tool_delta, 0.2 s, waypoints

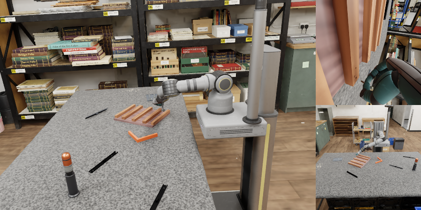R -21 692 1771, 38 64 67, -87 0 49, 0, tips 15 33 91, 16 44 92, 5 37 58. Base. Camera 743, -2 36 93, 100 6 0

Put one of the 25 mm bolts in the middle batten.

R502503503t500502499i500498499m500500500
